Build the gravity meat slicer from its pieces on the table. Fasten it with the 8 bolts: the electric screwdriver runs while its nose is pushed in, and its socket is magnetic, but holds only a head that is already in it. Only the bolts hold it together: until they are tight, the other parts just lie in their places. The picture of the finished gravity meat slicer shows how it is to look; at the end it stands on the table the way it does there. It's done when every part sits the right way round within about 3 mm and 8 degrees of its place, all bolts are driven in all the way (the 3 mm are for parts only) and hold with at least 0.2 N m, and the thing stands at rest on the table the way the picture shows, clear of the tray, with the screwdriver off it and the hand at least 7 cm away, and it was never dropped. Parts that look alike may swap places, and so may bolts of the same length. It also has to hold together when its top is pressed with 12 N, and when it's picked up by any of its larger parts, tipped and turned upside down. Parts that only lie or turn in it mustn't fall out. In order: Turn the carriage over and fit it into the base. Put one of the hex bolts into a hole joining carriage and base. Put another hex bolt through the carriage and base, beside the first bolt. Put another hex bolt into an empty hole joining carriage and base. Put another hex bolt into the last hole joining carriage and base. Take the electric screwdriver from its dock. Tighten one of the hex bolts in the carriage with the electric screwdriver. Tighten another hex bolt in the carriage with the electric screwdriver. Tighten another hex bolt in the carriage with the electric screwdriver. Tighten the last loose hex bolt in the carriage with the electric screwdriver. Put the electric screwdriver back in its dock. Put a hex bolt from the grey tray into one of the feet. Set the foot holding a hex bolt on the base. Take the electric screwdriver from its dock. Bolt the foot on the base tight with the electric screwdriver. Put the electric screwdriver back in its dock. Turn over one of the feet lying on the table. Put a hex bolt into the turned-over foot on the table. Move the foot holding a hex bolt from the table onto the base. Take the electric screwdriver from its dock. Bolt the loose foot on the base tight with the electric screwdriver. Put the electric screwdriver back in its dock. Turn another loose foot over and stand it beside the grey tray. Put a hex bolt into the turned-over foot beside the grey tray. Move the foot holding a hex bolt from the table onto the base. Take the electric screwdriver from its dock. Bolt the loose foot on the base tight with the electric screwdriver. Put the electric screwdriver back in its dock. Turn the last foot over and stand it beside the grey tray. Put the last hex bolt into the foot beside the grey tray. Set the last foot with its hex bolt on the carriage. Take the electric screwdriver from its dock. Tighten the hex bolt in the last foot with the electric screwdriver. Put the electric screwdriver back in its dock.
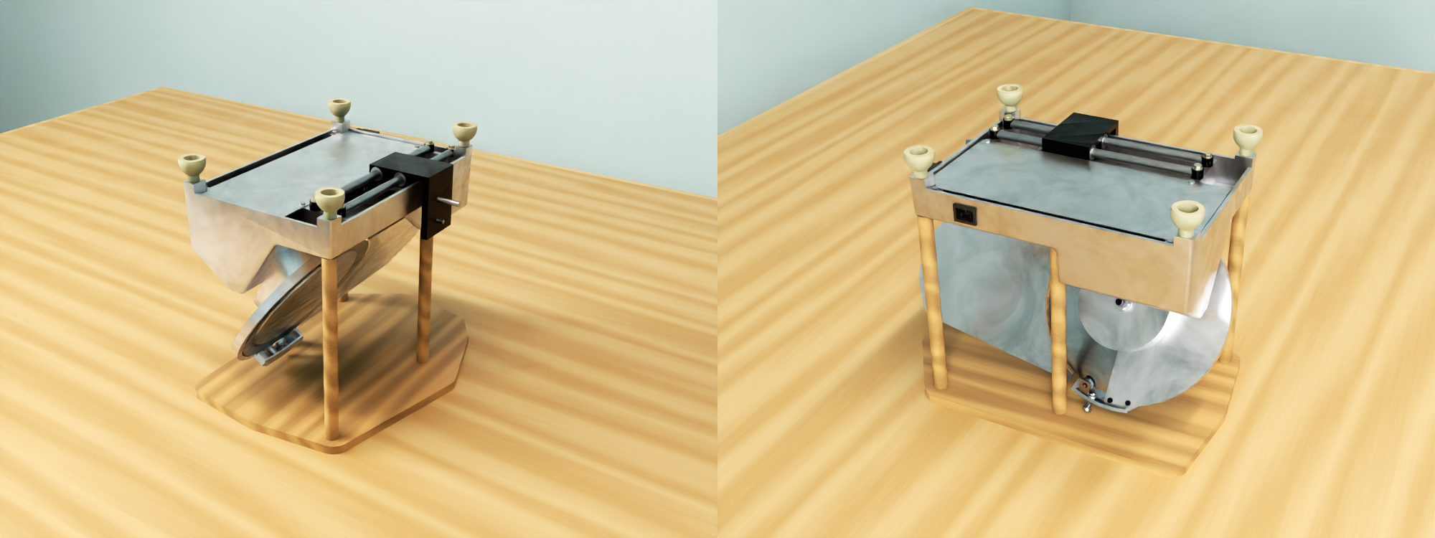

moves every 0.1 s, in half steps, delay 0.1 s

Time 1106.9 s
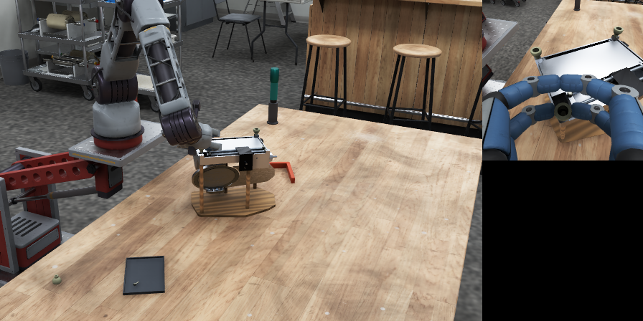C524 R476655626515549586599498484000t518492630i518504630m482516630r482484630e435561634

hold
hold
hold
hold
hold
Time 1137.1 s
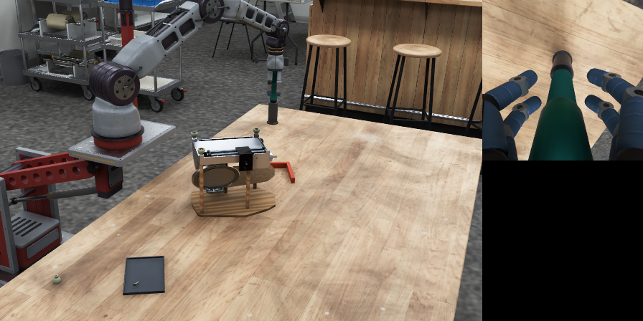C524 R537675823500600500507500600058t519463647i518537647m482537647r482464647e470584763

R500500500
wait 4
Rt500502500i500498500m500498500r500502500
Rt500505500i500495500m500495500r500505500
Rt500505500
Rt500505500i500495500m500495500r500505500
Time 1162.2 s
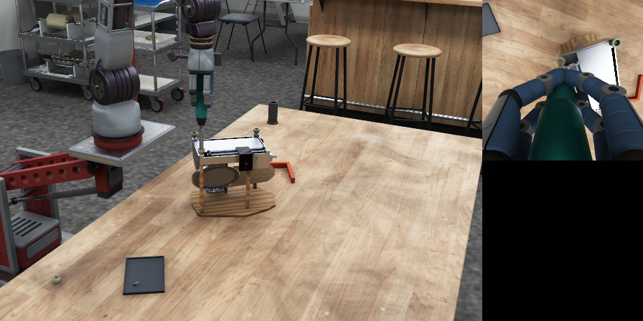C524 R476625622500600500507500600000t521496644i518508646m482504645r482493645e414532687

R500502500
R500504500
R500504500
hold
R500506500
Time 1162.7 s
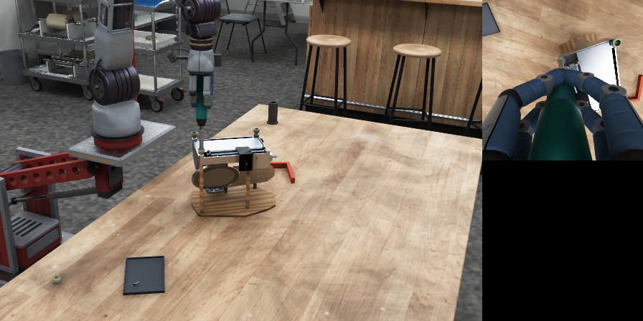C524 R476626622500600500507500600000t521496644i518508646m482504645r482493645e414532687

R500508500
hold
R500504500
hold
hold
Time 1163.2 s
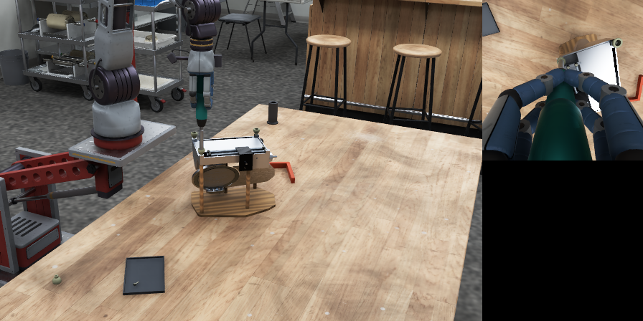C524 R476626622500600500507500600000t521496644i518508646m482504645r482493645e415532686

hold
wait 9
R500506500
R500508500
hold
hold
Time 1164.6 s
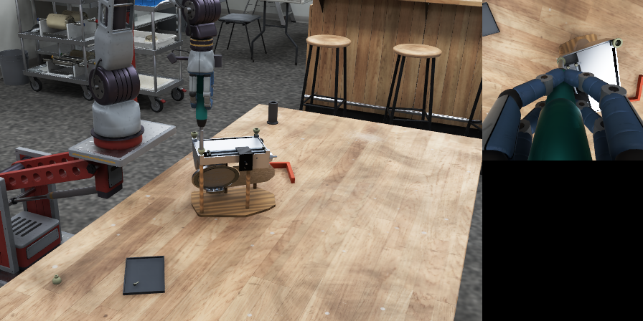C524 R476626622500600500507500600000t521496644i518508646m482504645r482493645e415532686

hold
hold
R500508500
hold
hold
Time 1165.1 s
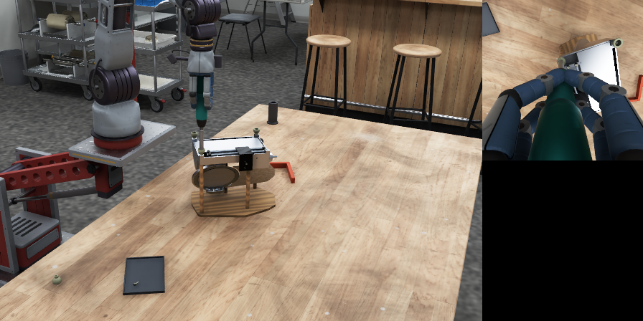C524 R476627622500600500507500600000t521496644i518508646m482504645r482493645e415532686

hold
hold
R500508500
hold
hold
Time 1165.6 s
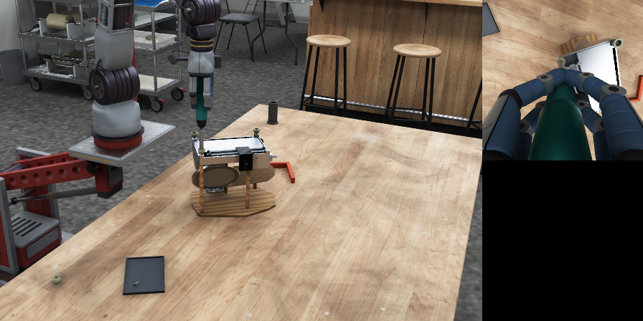C524 R476627622500600500507500600000t521496644i518508646m482504645r482493645e415532686

hold
hold
R500508500
hold
hold
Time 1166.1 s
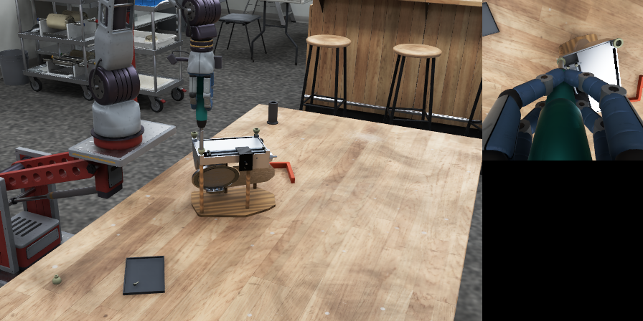C524 R476627622500600500507500600000t521496644i518508646m482504645r482493645e415532686

hold
hold
R500508500
hold
hold
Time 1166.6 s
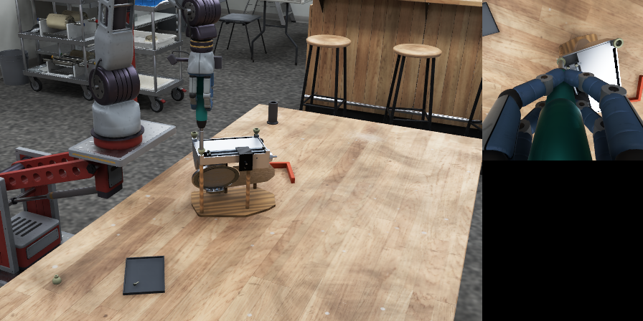C524 R476627622500600500507500600000t521496644i518508646m482504645r482493645e415532686

hold
R500508500
hold
hold
hold
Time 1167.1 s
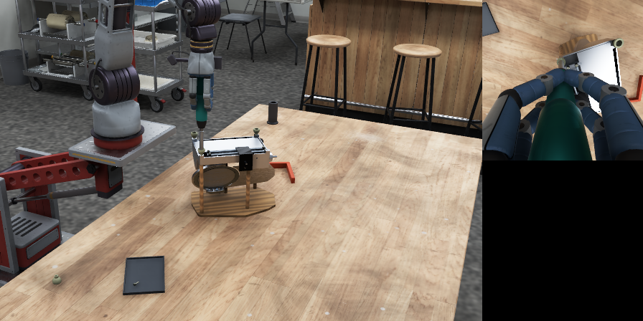C524 R476627622500600500507500600000t521496644i518508646m482504645r482493645e415532686

hold
R500508500
hold
hold
hold
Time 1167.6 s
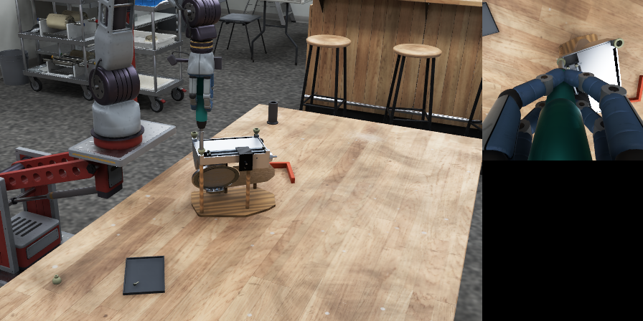C524 R476628622500600500507500600000t521496644i518508646m482504645r482493645e415532686

R500508500
hold
hold
hold
R500508500
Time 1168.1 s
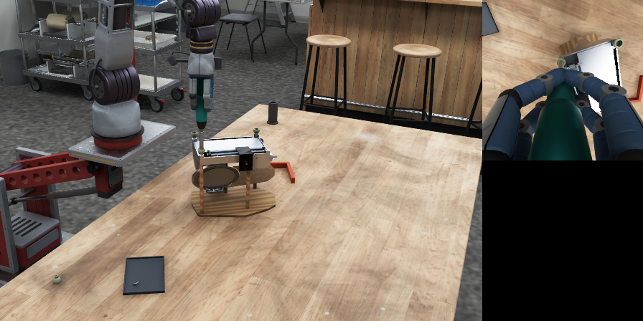C524 R476628622500600500507500600000t521496644i518508646m482504644r482493645e415532686

hold
hold
hold
Ri500467478
R500508500
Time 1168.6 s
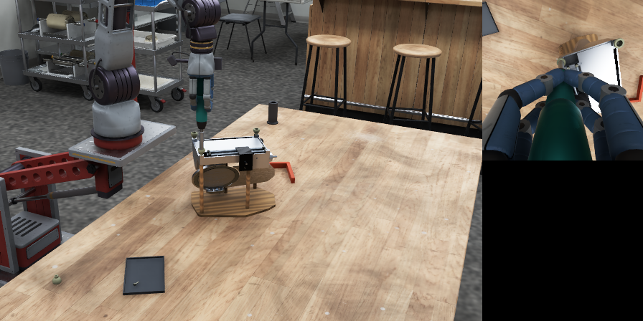C524 R476628622500600500507500600000t521496644i518507646m482504645r482494645e415532686

hold
hold
hold
hold
hold
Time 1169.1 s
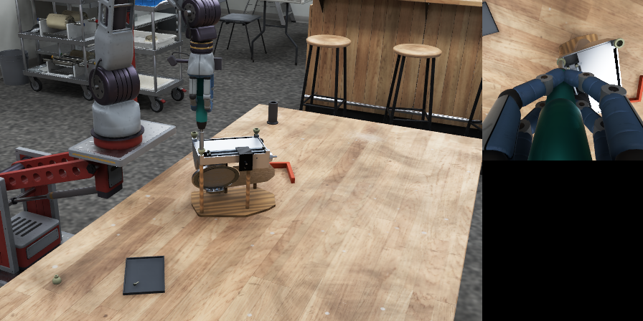C524 R476628622500600500507500600000t521496644i518507646m482504645r482493645e415532686

hold
hold
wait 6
R500504500
R500500500
R500498500
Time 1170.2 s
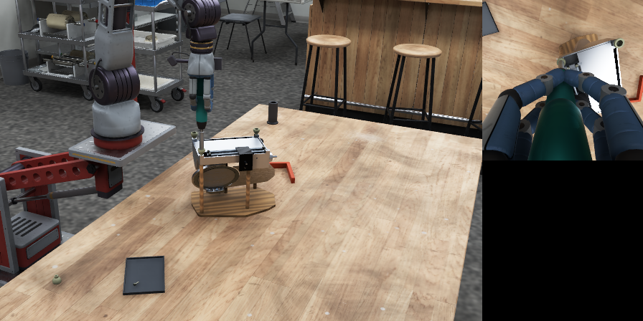C524 R476628622500600500507500600000t521496644i518507646m482504645r482493645e415532686

R500496500
R500494500
R500492500
R500488500
R500484500
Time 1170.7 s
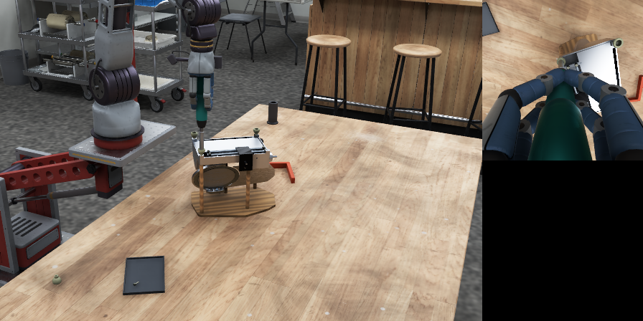C524 R476627622500600500507500600000t521496644i518507646m482504645r482493645e415532686

R500500500
hold
hold
hold
hold
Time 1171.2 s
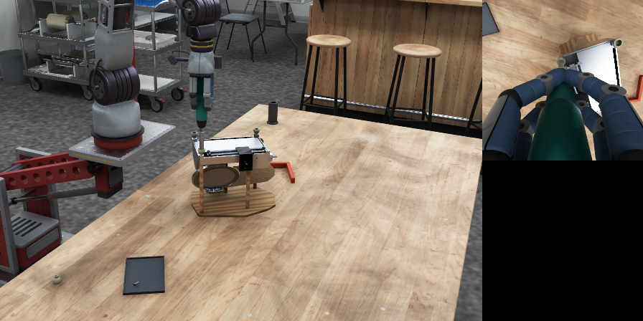C524 R476627622500600500507500600000t521496644i518507646m482504645r482493645e415532686

hold
hold
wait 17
R500496500
R500492500
R500488500
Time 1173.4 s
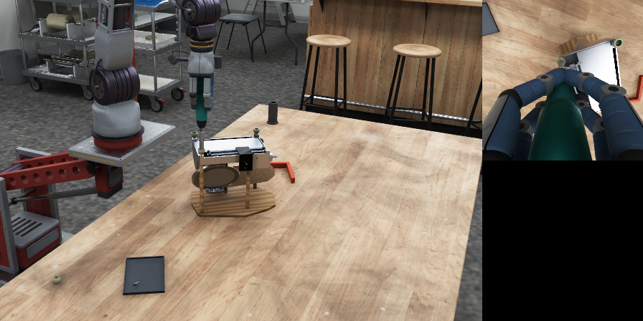C524 R476627622500600500507500600000t521496644i518507646m482504645r482493645e415532686

R498484500
R498484500
R500488500
hold
hold
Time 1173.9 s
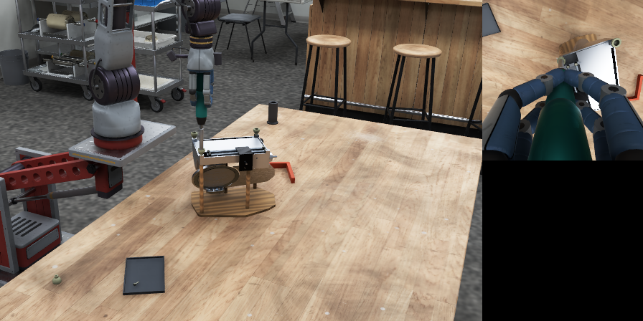C524 R476624622500600500507500600000t521496644i518507646m482504645r482493645e414532687

hold
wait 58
R500494500
R500492500
R500488500
R500486500
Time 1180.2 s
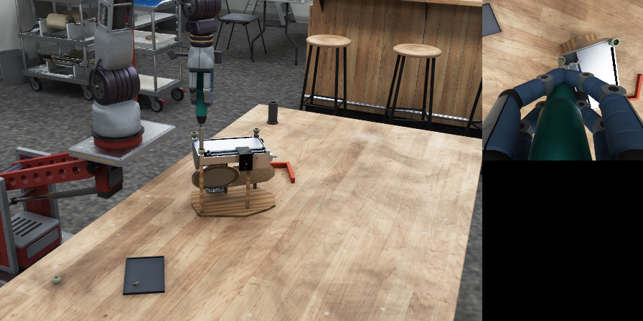C524 R476624622500600500507500600000t521496644i518507646m482504645r482493645e414532687

R506480502
R511478507
R529478514500504500500
R544482524500506500500
R566490533500508500500
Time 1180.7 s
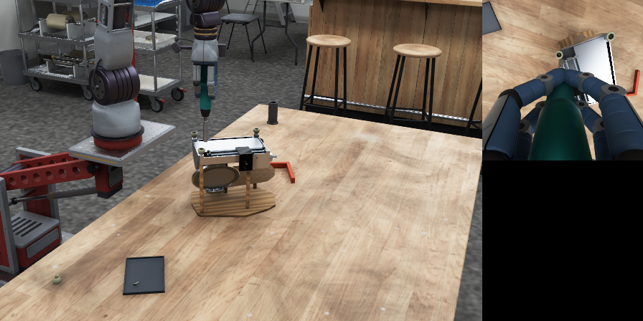C524 R481619625500600500510500600000t521496644i518507646m482504644r482493645e415532688

R579496540500508500500
R589500547502510500500
R588498553502510500500
R586498557500512500500
R585498561500512498500
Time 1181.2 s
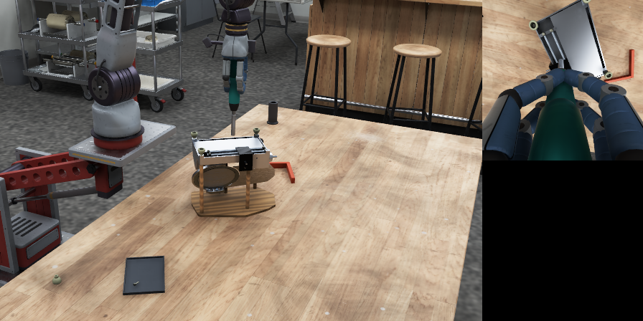C524 R502618637499600500518500598000t521496644i518507646m482504644r482493645e425534686

R581500565500510498500
R577498568500510498500
R573498572500510500500
R570496574502512500500
R568498576502512498500
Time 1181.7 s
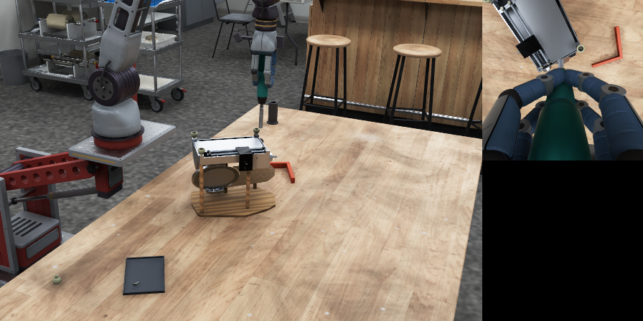C524 R521619654499600500528501596000t521496644i518507646m482504644r482493645e436537688

R566498577500510498500
R562498583500510498500
R557498589500510500500
R553498590500512500500
R551500590502512500500m500471480
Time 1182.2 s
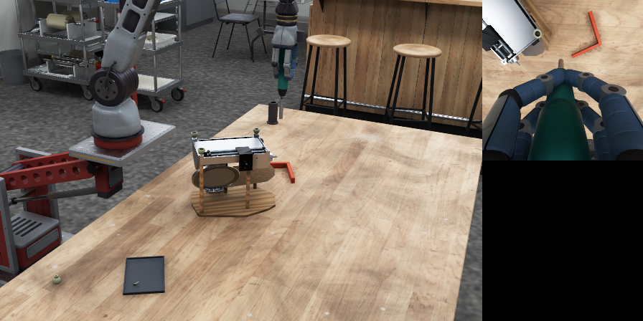C524 R537619676499600499537501593000t521496644i518507646m482504644r482493645e445540693

R547500592502510498500
R543500596500510498500
R538498599500510500500
R536498599502512500500
R534496599502512500500
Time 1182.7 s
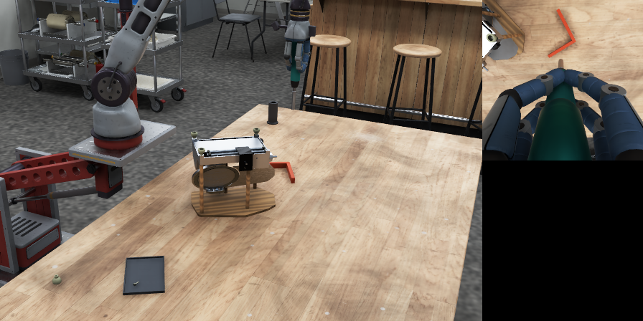C524 R547619700500600500546500589000t521496644i518507646m482504644r482493645e454544701

R530498601500510498500
R526498602500510498500
R522496604500510500500
R520496602502512500500
R516498604502510500500
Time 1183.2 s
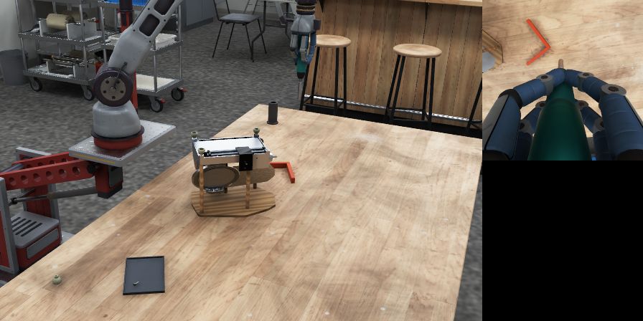C524 R554619726500600500554501584000t521496644i518507646m482504644r482493645e461549711

R510496601502510500500
R508498603500510500500
R504498603500512498500
R500500606500512500500
R495502608500512500500
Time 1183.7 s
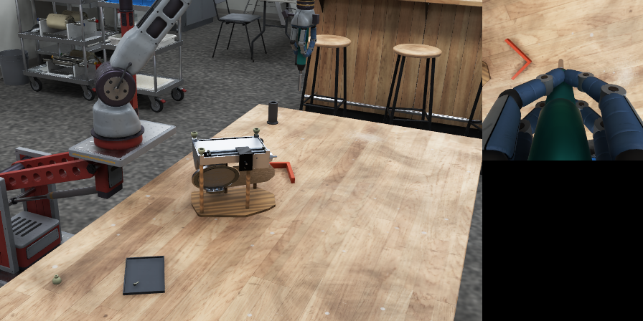C524 R555618752500600500562500578000t521496644i518507646m482504644r482493645e465555723

R495508608502510500500
R490516606502510500500
R488528599502512500500
R484536597500512500500
R483540591500510500500
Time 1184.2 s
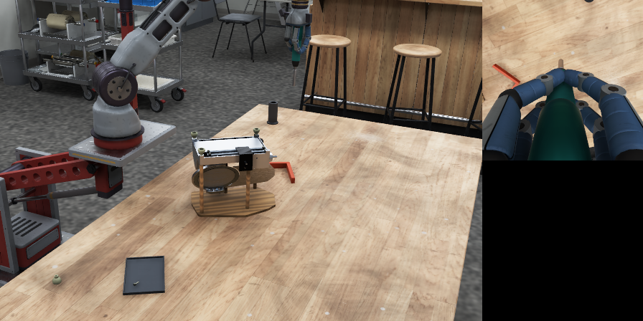C524 R553623776500600500569500573000t521496644i518507646m482504644r482493645e468561733

R481540591500510498500
R479542589502510498500
R477546590502512500500
R473548590500512500500
R471546590500510500500
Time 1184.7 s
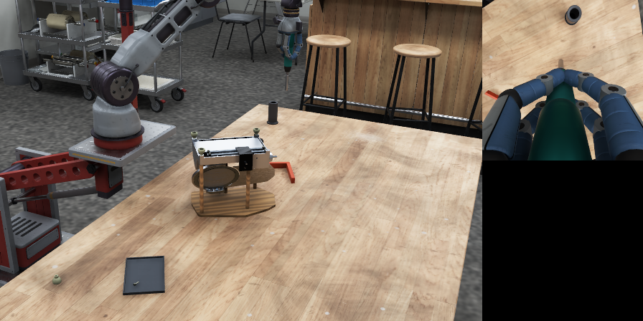C524 R547636801500600500576500565000t521496644i518507646m482504644r482493645e469569748

R467542584500510500500
R470540572502510500500
R473532562502508500500
R480522545
R488514529500504500500
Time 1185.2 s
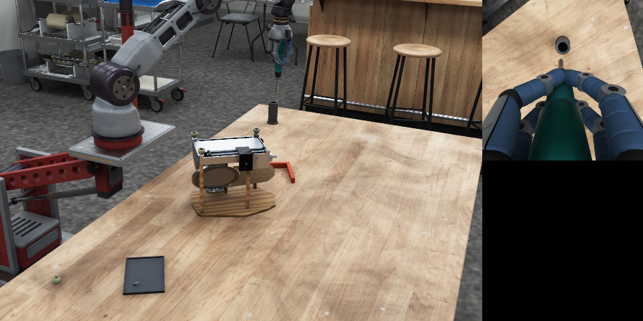C524 R540646819500600500580500559000t521496644i518507646m482504644r482493645e468576758

R495504514
hold
hold
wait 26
R498502502
R496510504
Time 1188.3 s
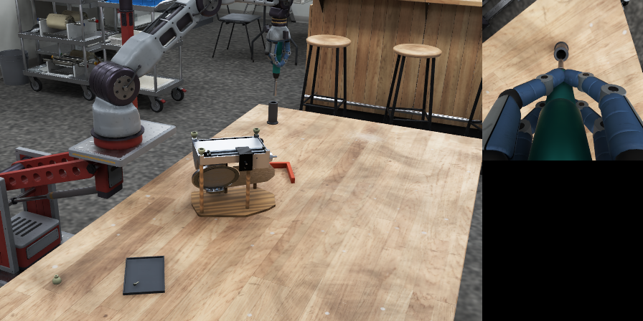C524 R539646821500600500581500558000t521496644i518507646m482504644r482493645e468577759

R494520506500500498500
R493528508
R493534508500500498500
R496542506
R496548502
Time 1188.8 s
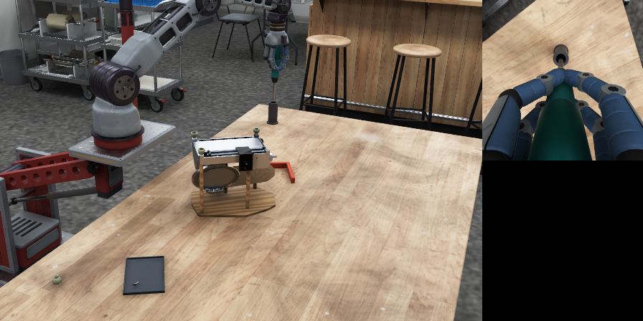C524 R538652822501600500581499558000t521496644i518507646m482504644r482493645e467577760

R498552500
R500554500
R500554500
R500550500
R500544500
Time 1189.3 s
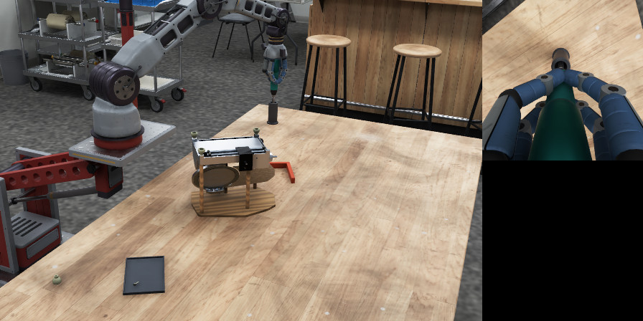C524 R538667823501600500581499558000t521496644i518507646m482504644r482493645e468581762

R500536500
R500524500
R500512500
R500508500
hold
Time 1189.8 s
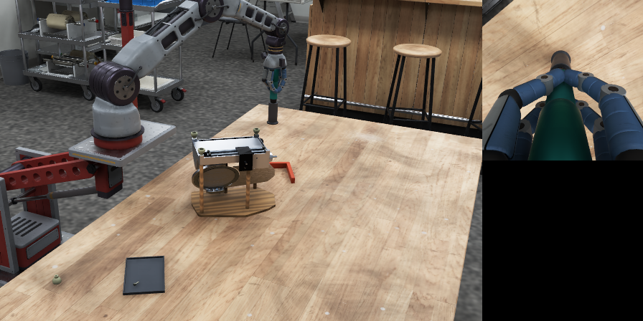C524 R538675823501600500581499558000t521496644i518507646m482504644r482493645e469583763

R500502500
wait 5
R500500500t498517490i500468479m500472481r500531479
Rt499505496i500482489m500485490r500518489
Rt499481503i500511500m500515501r500488500
Rt498469503i500532501m500532502r500468501
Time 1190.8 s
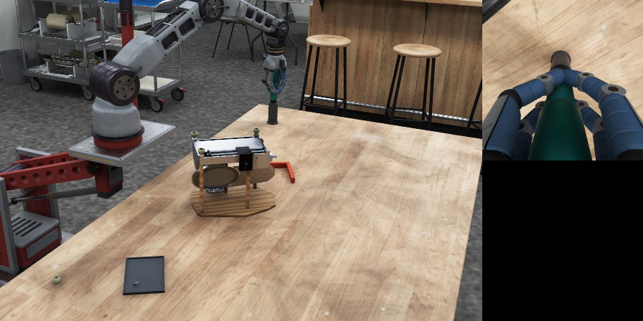C524 R538675823502600500581499558000t521494643i518507645m482505644r482492645e469583763

R498500500t499462503i500536501m500537503r500463501
Rt498469500i500532500m500533501r500463500
Rt499487500i500515500m500516500r500484500
Rt499498500i500505500r500496500
hold
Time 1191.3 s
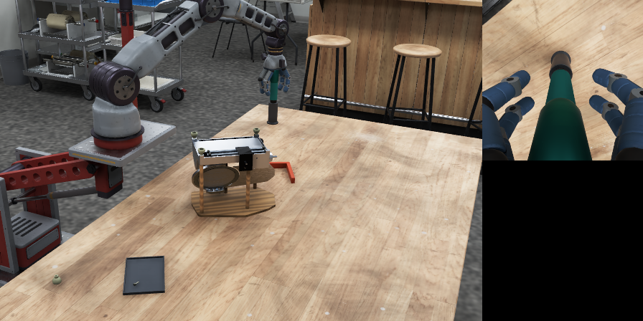C524 R538675823501600500581499558071t518457647i518544647m482543647r482456646e469583763

Ri500499500r500503500
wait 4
Rt500498501i500502501m500502501r500498501
Rt500489502i500511502m500511502r500489502
Rt500481502i500521502m500522502r500478502
Rt500473500i500524500m500524500r500476501
Rt500482499i500520498m500521498r500479498
Rt500489498
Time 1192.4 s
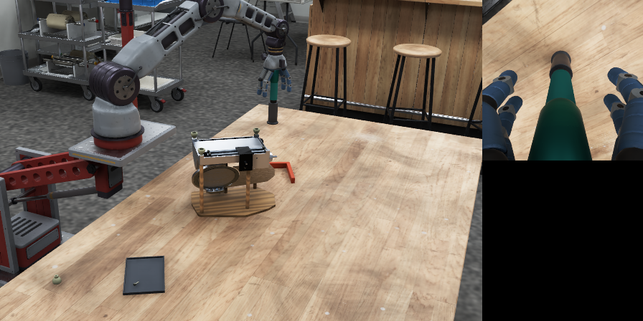C524 R538675823501600500581499558117t518433649i518566649m482566649r482434649e469583763

Rt500495498
Ri500502499
Rt500499500
hold
Rt500501500
hold
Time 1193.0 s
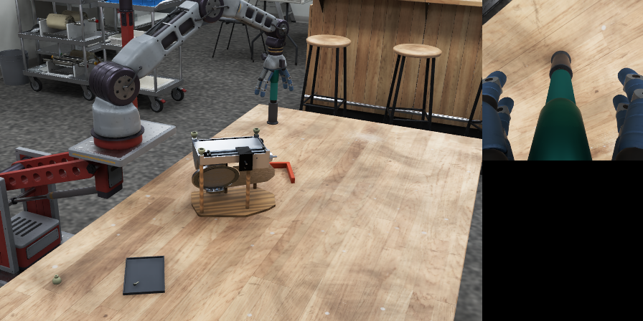C524 R538675823501600500581499558126t518426646i518574646m482574647r482426647e469583763

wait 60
R500500500
R500492500
R502478500
R504460500
R504442500
R502424500
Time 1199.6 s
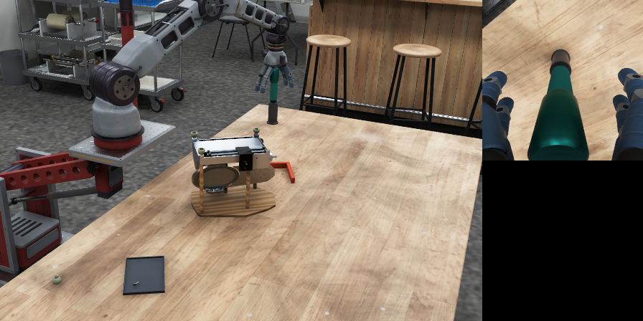C524 R538670823501600500581499558126t518426646i518574646m482574647r482426647e469582762

R500414496
R505416490
R512428481500504500500t500503500i500497500m500497500r500503500
R523444468500508500500t500507500i500493500m500493500r500506500
R534460451500510500500t500510500i500490500m500491500r500509500
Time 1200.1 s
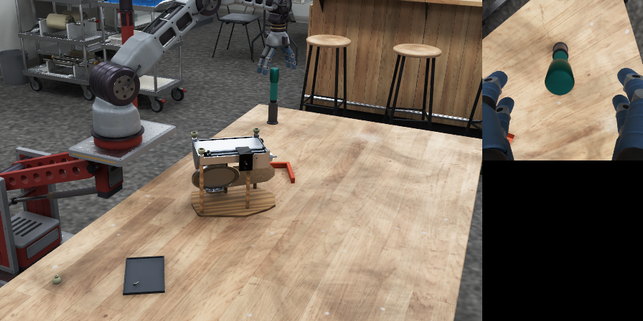C524 R540650820502600501582498557126t518428647i518572647m482572647r482428647e467576759

R544478431500512500500t500511500i500489500m500490499r500510500
R551494416500516500500t500509500i500489500m500490499r500511500
R555498408500518500500t500507500i500489500m500490500r500511500
R556500404500518500500t500505500i500489500m500489500r500511500
R554500404502518500500t500505500i500489500m500489500r500511500
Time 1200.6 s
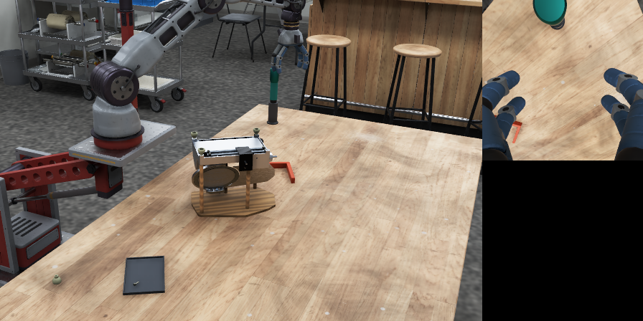C524 R553646798502600501590498545094t518443647i518554647m482555647r482445647e473573747

R550502402502518500500t500506500i500489498m500489500r500511499
R548502399500518500500t500507500i500488493m500489495r500511495
R544500397500518500500t500508500i500488489m500488491r500511491
R542502397500518502500t500508498i500489486m500488486r500511486
R538502397500518502500t500509495i500490490m500490488r500510488
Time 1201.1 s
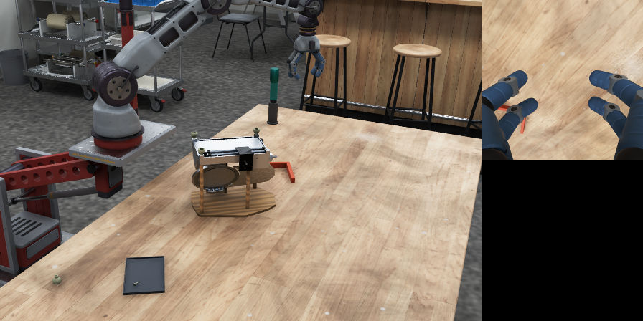C524 R564646776502600502595498531068t518452647i518536638m482538641r482462641e477572737

R534502394500516500500t500509491i500490494m500490492r500510492
R531498392500516498500t500509489i500491498m500490497r500510497
R529498390500518500500t500509488i500497499m500497499r500503499
R525496392500518500500t500510492i500497500m500496500r500504500
R521498391500518500500t500508496m500497500r500503500
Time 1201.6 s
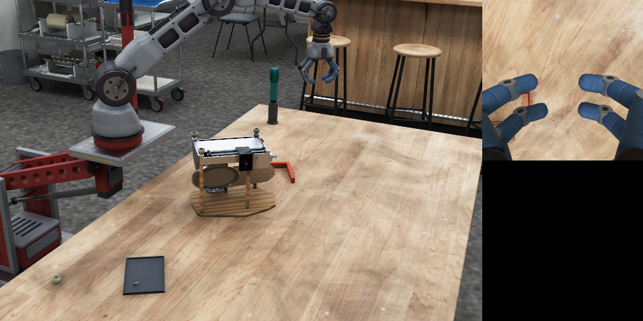C524 R573646748501600502599499516041t518468633i518525630m482526631r482474631e481571724

R517496391500518500500t500507499m500497500
R515500391500518500500t500496503
R511500392500518500500t500503500
R506502394500518500500
R504502396500518500500
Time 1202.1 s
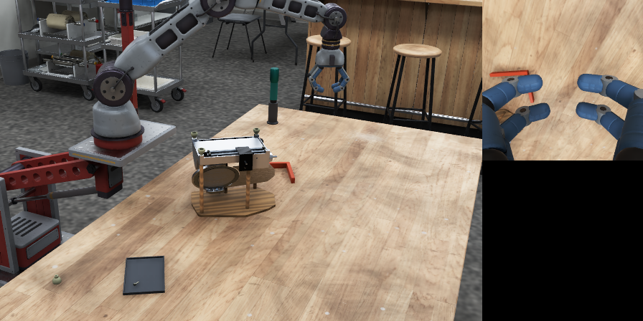C524 R576646721501600503600499501034t518473632i518523631m482523631r482477631e482569711

R502502394500518500500
R501502392500518500500t500501500
R495500389500518500500
R491498391500518500500
R489498391500518500500
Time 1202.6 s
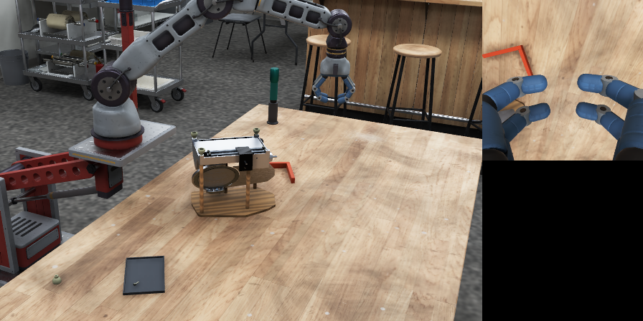C524 R576646694502600503599499485031t518477631i518523631m482523631r482477631e482568698

R484500392500518500500
R478500394500518500500
R472498395500518500500
R470498393500518500500
R468496393500516500500
